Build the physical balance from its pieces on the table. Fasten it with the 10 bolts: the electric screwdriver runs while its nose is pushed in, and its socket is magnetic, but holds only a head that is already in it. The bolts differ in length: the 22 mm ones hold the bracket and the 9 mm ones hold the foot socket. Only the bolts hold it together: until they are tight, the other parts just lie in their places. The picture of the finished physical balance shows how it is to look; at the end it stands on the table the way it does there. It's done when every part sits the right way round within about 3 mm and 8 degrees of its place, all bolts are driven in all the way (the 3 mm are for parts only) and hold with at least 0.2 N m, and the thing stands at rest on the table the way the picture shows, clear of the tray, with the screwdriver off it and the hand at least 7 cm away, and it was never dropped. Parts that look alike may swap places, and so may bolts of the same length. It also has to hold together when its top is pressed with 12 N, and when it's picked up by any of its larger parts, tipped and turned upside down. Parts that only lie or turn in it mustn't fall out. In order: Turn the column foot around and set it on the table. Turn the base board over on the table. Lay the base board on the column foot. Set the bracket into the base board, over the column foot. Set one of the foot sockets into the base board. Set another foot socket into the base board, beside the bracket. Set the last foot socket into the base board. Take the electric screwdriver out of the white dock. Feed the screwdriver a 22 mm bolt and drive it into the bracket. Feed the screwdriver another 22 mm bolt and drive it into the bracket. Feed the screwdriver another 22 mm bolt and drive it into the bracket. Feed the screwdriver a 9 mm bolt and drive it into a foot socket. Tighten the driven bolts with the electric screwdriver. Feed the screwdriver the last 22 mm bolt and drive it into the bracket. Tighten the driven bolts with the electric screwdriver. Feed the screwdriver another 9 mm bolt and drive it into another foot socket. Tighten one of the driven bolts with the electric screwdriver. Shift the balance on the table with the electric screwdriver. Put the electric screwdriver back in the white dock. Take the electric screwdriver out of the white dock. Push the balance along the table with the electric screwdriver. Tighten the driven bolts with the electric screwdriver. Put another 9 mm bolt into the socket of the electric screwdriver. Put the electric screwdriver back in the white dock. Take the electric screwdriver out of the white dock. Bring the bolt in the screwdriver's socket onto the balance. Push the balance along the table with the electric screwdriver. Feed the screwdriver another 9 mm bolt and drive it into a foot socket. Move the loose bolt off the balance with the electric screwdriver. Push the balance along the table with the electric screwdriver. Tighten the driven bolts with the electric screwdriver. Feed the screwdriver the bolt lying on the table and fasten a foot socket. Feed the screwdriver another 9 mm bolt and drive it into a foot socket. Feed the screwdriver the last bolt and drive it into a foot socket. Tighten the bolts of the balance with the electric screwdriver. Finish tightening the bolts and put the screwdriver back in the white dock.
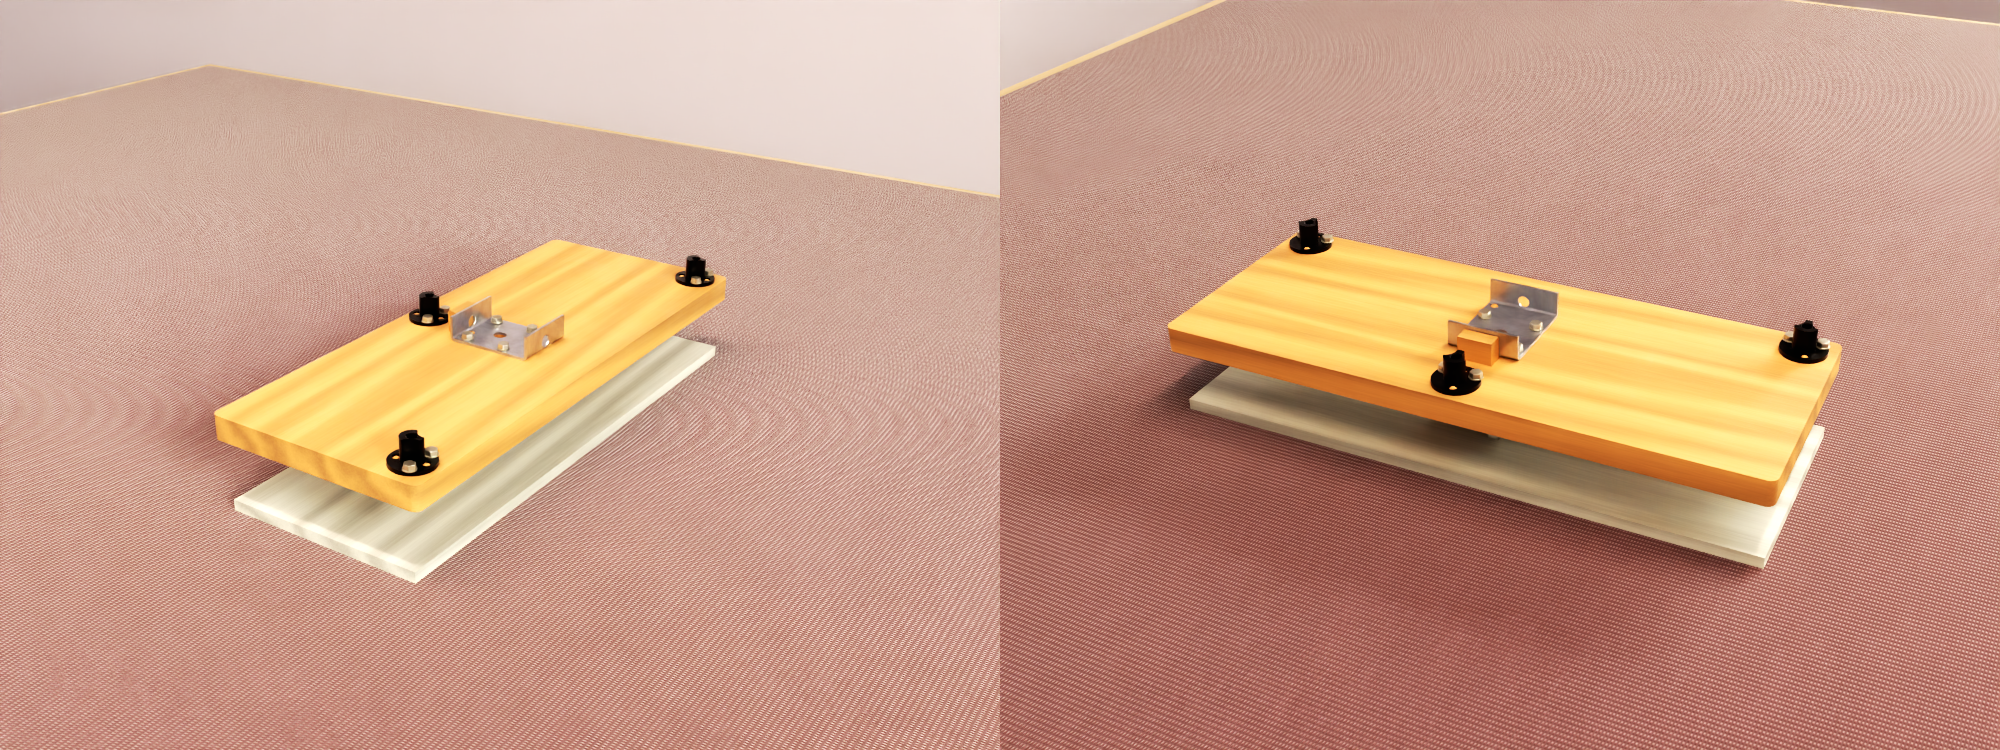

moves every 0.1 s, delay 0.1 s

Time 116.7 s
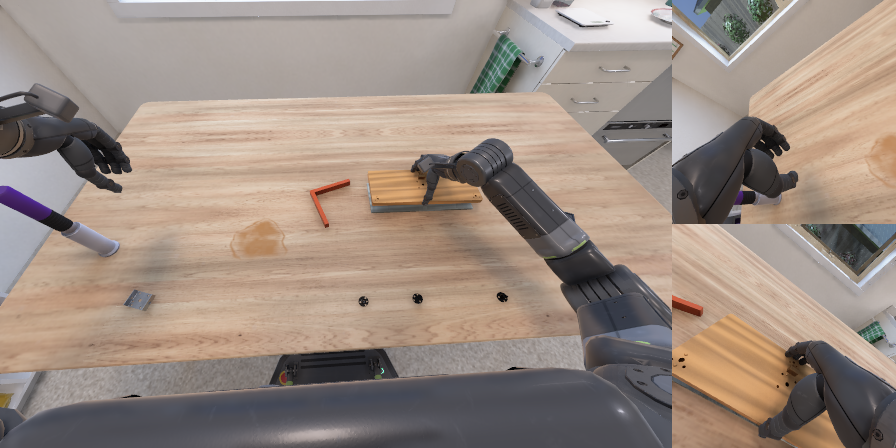C559 R565625357491600504494496600096t517489623i522608622m504613621r488610620l472605602e616596269 L405577321499600499523500403032t515477624i521430625m504430625r487429622l473427609e365557240 E497553

R504509503
R503509504t498531502i499484504
hold
R502510503t499532502
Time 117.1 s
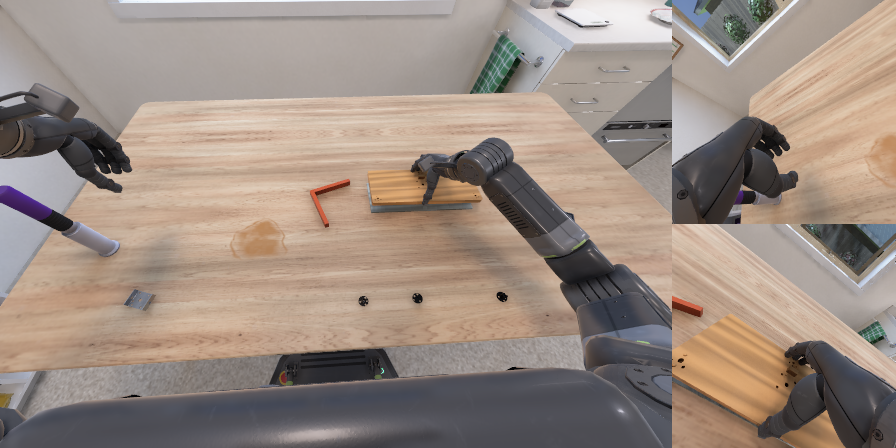C559 R565625358491600504494496600096t517488623i522607623m504612621r488610621l472604602e615596269 L405576321499600500523500403032t515477624i521430625m504430625r487429622l473427609e365557240 E497553

R502510502
R502510501
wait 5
Rt499519503i499490503m500493502r500496501
Rt500503501i500498501m500499501r500499500
Rt500499500i500501499m500501499r500501500l500501499
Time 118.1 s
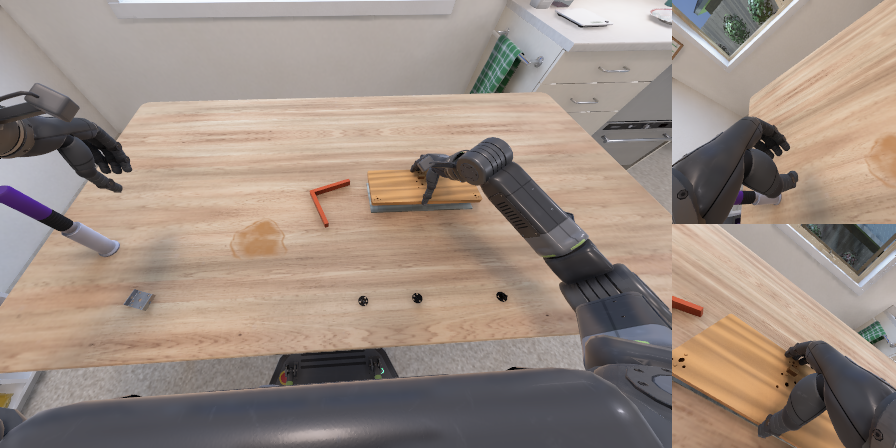C559 R565625358491600503494496600096t517488623i522608623m504613622r488610620l472604602e615596270 L405576321499600500523500403032t515477624i521430625m504430625r487429622l473427609e365557240 E497553

Rt500499500i500502498m500502498r500502499l500502499
Rt500501500i500503498m500503498r500503498l500503498
Rt500501500m500503498r500503498l500503498
Rt499496498i499508495m500508495r500504497l500506495
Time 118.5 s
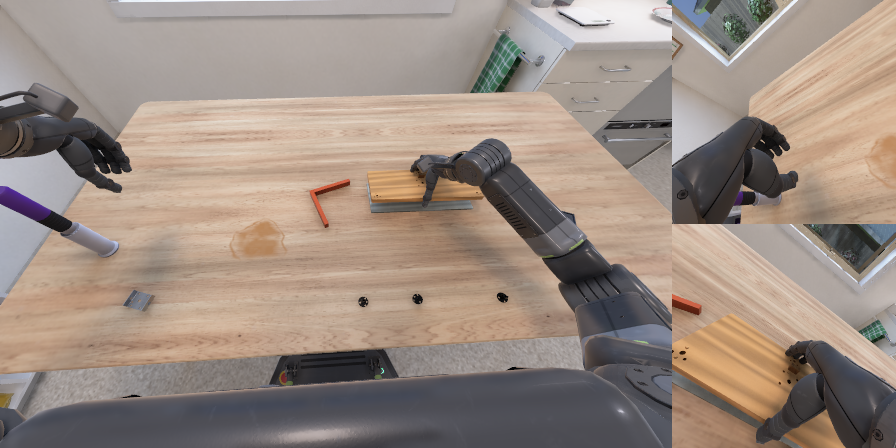C558 R563623361491600503494497600096t518484622i522611621m504616620r488613619l472606601e614593272 L404573323499600499523500403032t515477624i521430625m504430625r487429622l473427609e364553241 E497553

Rt498488493i499515489m500510492r500509493l499513490
Rt497483489i499514489m500514488r499514488
Rt500490492i500510492m500508493l500506495
Rt498498497i500502499m500502499r499504497l500504496
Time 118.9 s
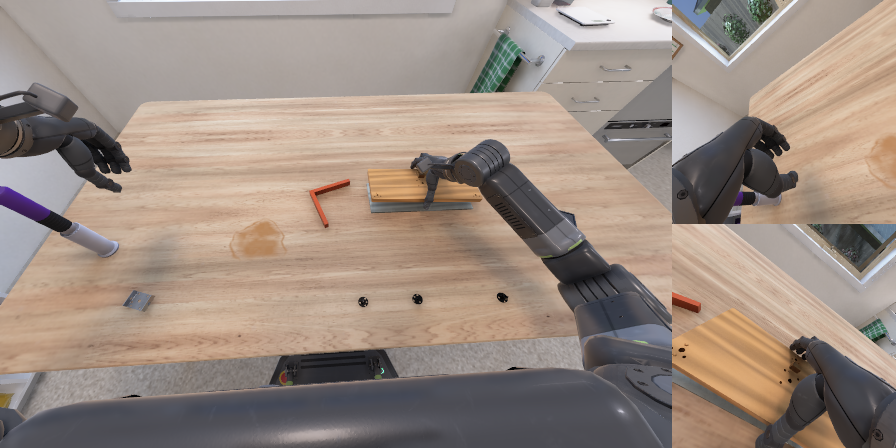C558 R563624361491600501494498600096t516470613i521626610m504629609r488625609l472616593e613593272 L404573323499600499523500403032t515477624i521430625m504430625r487429622l473427609e364553241 E497553

Rt499502501i500498503m500496504r500497503
Ri500495504m500495504r500495504
Rt500501501i500496504m500495504
Ri500497502m500496503
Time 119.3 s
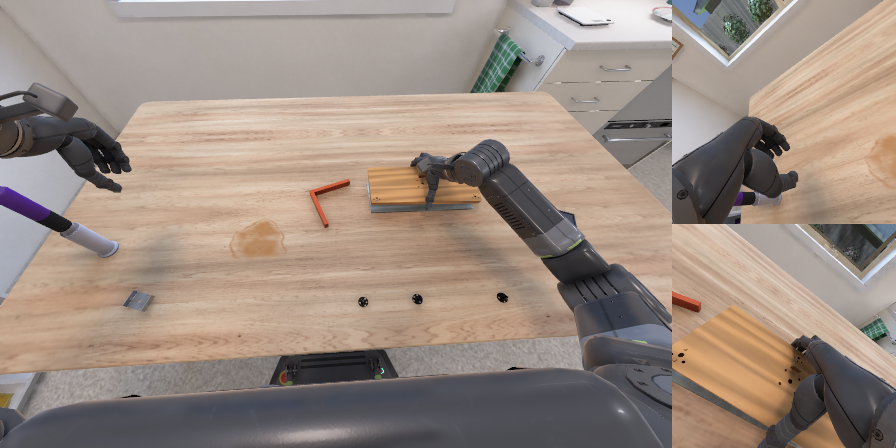C558 R563624361491600501494498600096t515470613i521625611m504627611r487625610l472618591e613593272 L403573323499600499523500403032t515477624i521430625m504430625r487429622l473427609e364553241 E497553

Rr500500501
Ri500497501
hold
R501499499
R500495499i500498501
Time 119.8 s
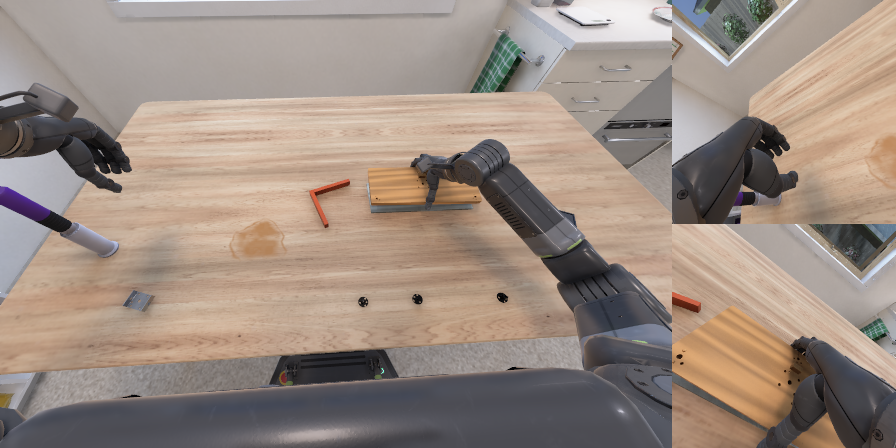C558 R563624361491600501494498600096t515471613i521622613m504623614r487624611l472618591e613593272 L403573323499600499523499403032t515477624i521430625m504430625r487429622l473427609e364553241 E497553

R500489499
R499480499i500499501
R500475499
R500472500i500501500
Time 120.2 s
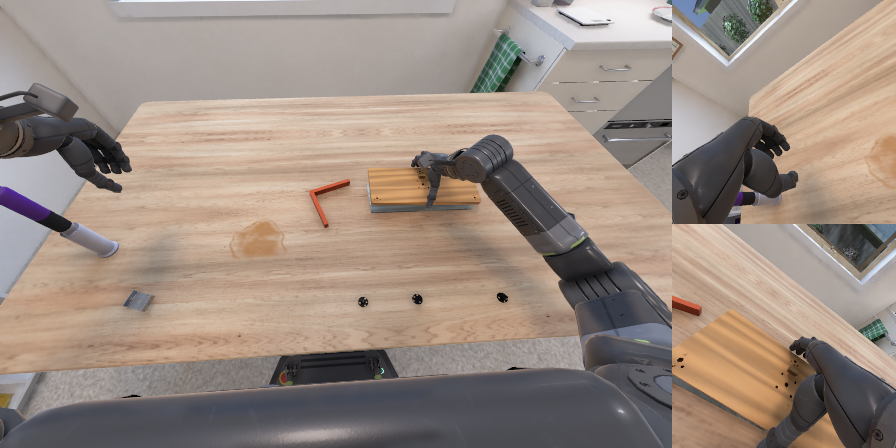C558 R563621360491600501494498600096t515471613i521621614m504623614r487624611l472618591e614592273 L403573323499600499523499403032t515477624i521430625m504430625r487429622l473427609e364553241 E497553

R500474500
R500479500
R500487499
R501493499
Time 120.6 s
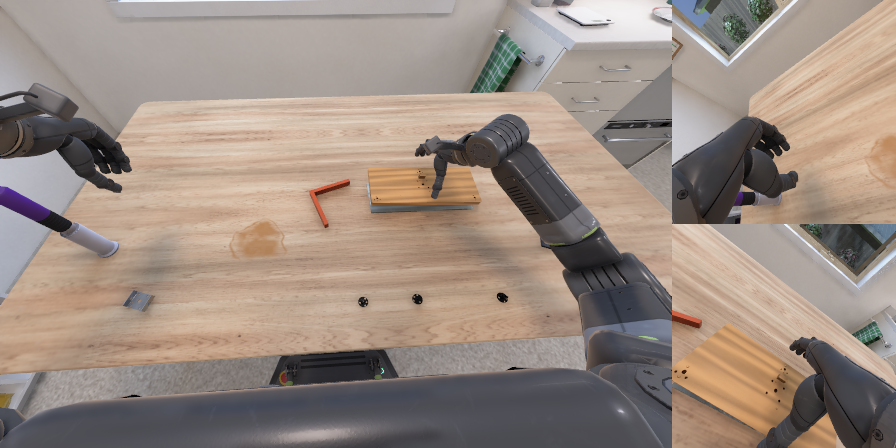C558 R563611361491600501494498600096t515471613i521622614m504623614r487624611l472618591e614589276 L403573323499600499523500403032t515477624i521430625m504430625r487429622l473427609e364553241 E497553

hold
R500499500
R500500500
hold
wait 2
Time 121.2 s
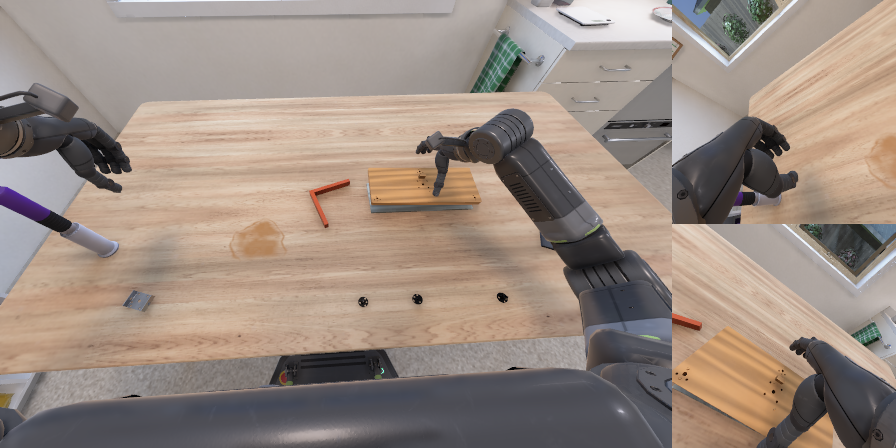C558 R563609361491600501494498600096t515471613i521622614m504623614r487624611l472618591e614588277 L403573323499600499523499403032t515477624i521430625m504430625r487429622l473427609e364553241 E497553

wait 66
R500501499
R500504500501501499500
R499510499502503498500
R499517499503504498500m500500501r500499500l500501499
R499520499504504498500
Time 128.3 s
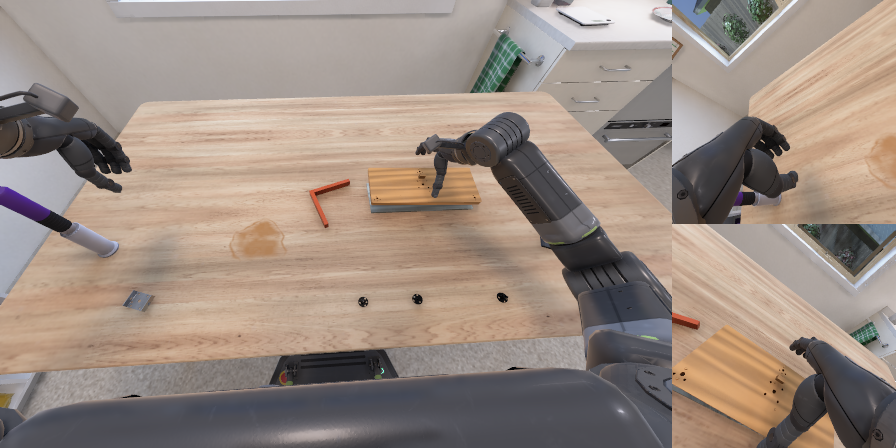C558 R563612361493600503496497600096t515471613i521622614m504623614r487624611l472618591e613590275 L403573323499600499523499403032t515477624i521430625m504430625r487429622l473427609e364553241 E497553

R499518500504503498500
R499515500
R500513500501501499500
R500511501
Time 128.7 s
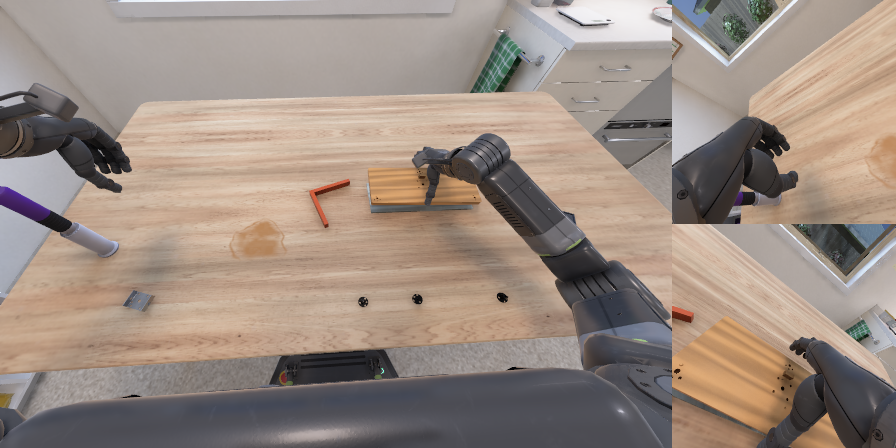C558 R562620361495600507500493600096t515471613i521622614m504623615r487623611l471619591e612594273 L403573323499600499523499403032t515477624i521430625m504430625r487429622l473427609e364553241 E497553

R500510501
R500508500
R501505500
R501502500
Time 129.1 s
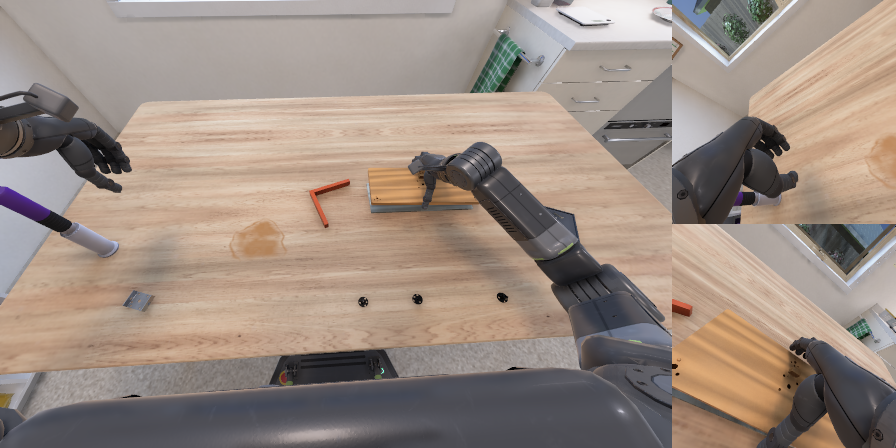C558 R562623361496600507500493600096t515471613i521622614m504623615r487623611l471619591e612595272 L403573323499600499523499403032t515477624i521430625m504430625r487429622l473427609e364553241 E497553

hold
R500500500
hold
hold
hold
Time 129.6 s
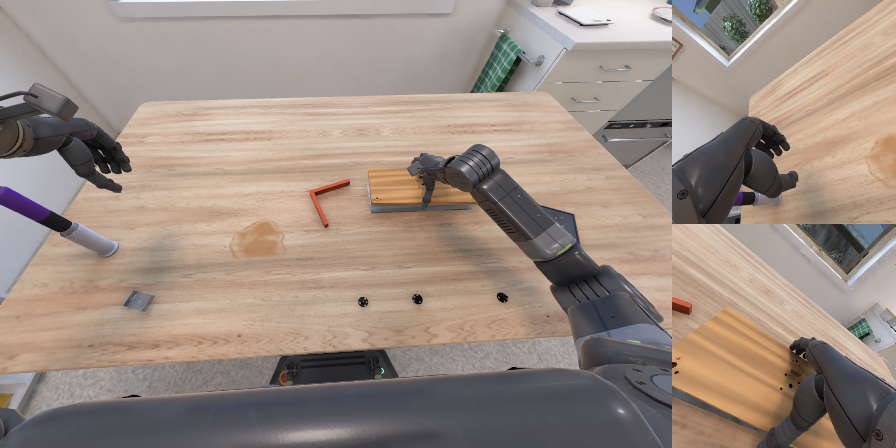C558 R562624361496600507500493600096t515473614i521621614m504622615r487623612l471619591e612595272 L403573323499600499523499403032t515477624i521430625m504430625r487429622l473427609e364553241 E497553

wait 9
Rt500501500i500499500m500499500r500500501
Ri500499501r500499501l500499501
Rt500502501r500498502l500498502
Rt501503502i500498501m500498501
Rt501507504i500496502m500497502r500497502l500497502
Rt500508504i500496502m500497502
Rt500507503i500497502m500497501
Ri500497502r500496503l500499501
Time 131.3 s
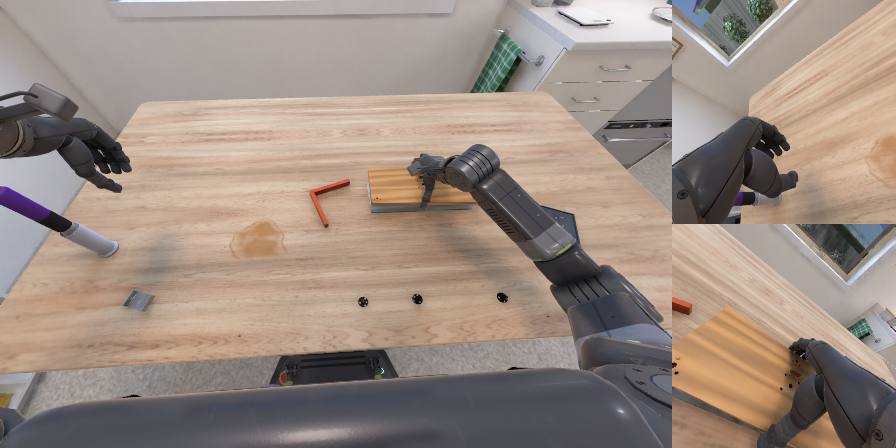C558 R562624361496600507500493600096t515478617i521618616m504619617r488619614l472613596e612595272 L403573323499600499523500403032t515477624i521430625m504430625r487429622l473427609e364553241 E497553

R501499500t500506502i500496502m500498501r500496503
Rt500506502i500495502m500497501r500497502l500499501
Rt500506503m500497502r500497501
Ri500495502
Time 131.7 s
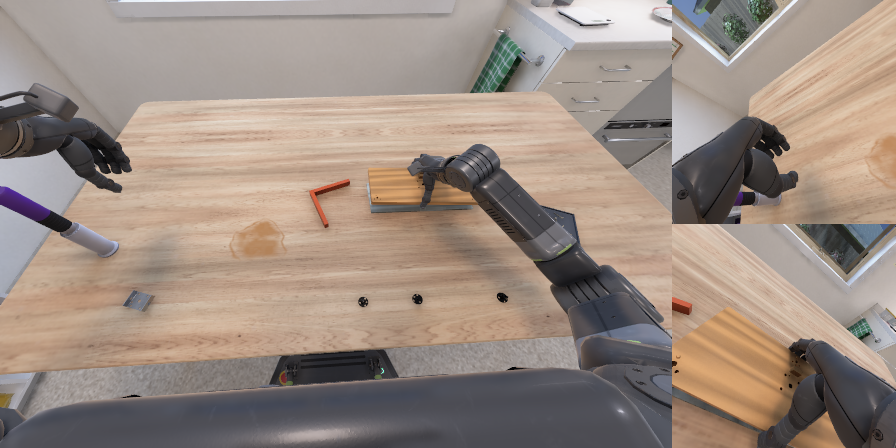C558 R563624361496600507500493600096t515479617i521617617m504618618r488617616l472612597e612595272 L403573323499600499523499403032t515477624i521430625m504430625r487429622l473427609e364553241 E497553

Rt499507503l500499501
Rt499508503m500497501r500499500
Ri500495503l500499501
hold
Rt500508503r500499500l500499501
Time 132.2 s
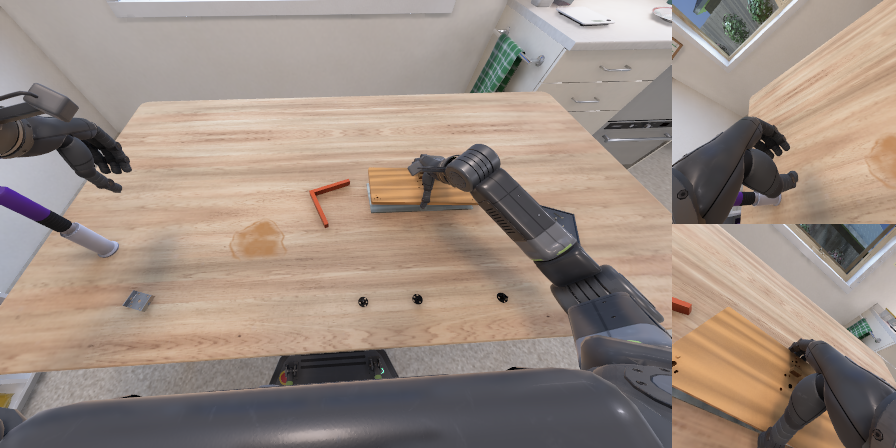C558 R563624361496600507500493600096t515479618i521617617m504617619r487617616l472610598e612595272 L403573323499600499523499403032t515477624i521430625m504430625r487429622l473427609e364553241 E497553

Rm500497501
hold
Rr501500500
hold
hold
Rr499499500
hold
hold
Rr500501500
hold
Rr500499500
Rr500498501
Rt501508503
Rr500500501
Rr500499500
Rr500498501
Rt500508503
Ri500496502r500499500
Rr500498501
Rr500499501
hold
Rr500498501
Rr500497501
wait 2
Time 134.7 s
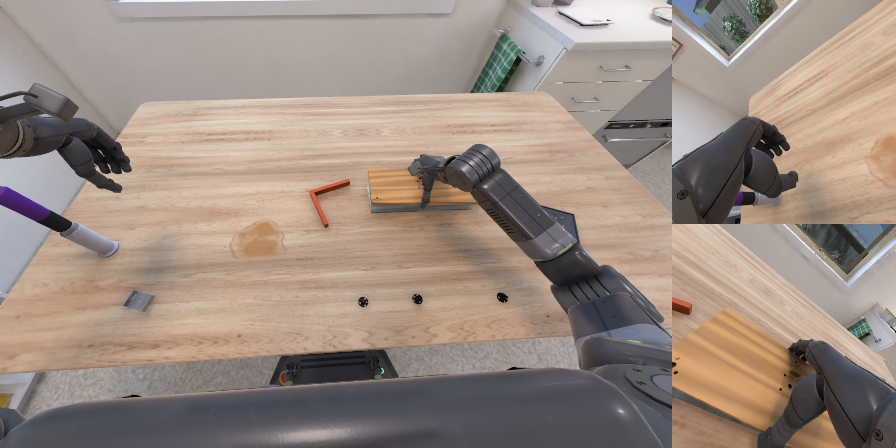C558 R562624361496600507500493600096t515479618i521617618m504617619r487616616l472609599e612595272 L403573323499600499523499403032t515477624i521430625m504430625r487429622l473427609e364553241 E497553

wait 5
Ri499496501r500497501
hold
hold
hold
hold
Ri500497502
hold
hold
hold
R501499500499499500500
R501499500498499500500
R500499500497499500500
R500499500497499500500i500497501
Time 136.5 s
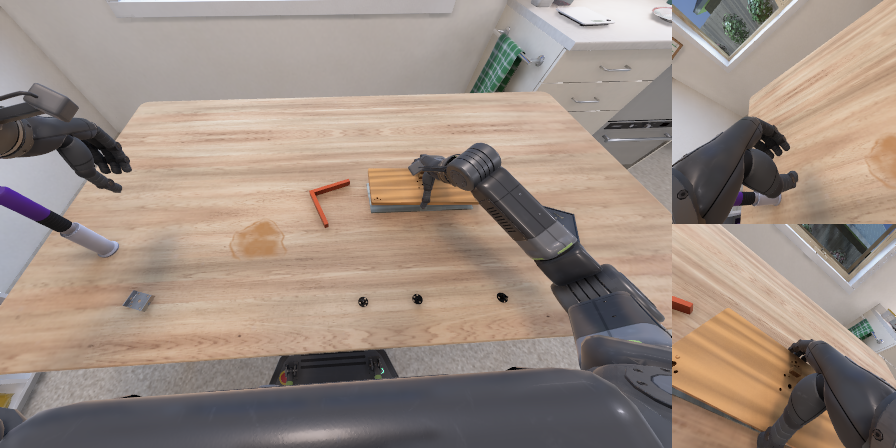C558 R563624362496600506499494600096t516479618i521617618m504616619r487616616l472609599e612594273 L403573323499600499523500403032t515477624i521430625m504430625r487429622l473427609e364553241 E497553

R501499500497498500500t499508503
hold
R501500499
Rt500508502i500495502m500497501r500499500l500499500
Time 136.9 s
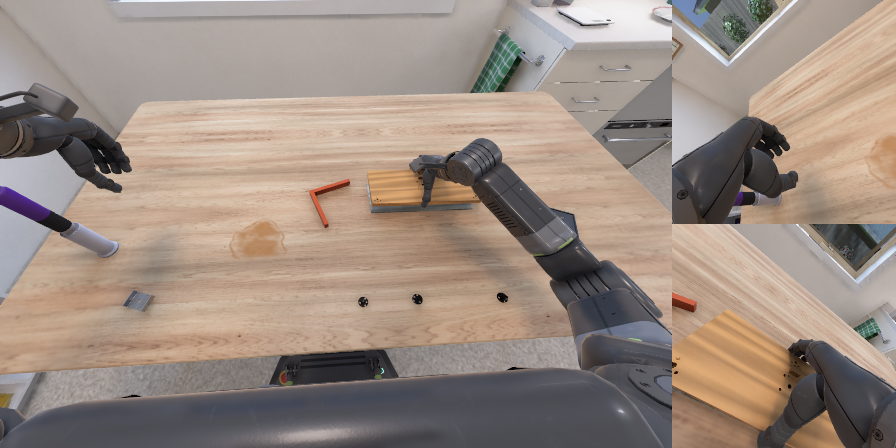C558 R563624361496600502497498600096t516481619i521616618m504616619r487615616l472609599e612594274 L403573323499600499523499403032t515477624i521430625m504430625r487429622l473427609e364553241 E497553

Rt500507502
R500501500
Ri500496502r500501500
R500501500499500500500t500506502m500498501l500500501
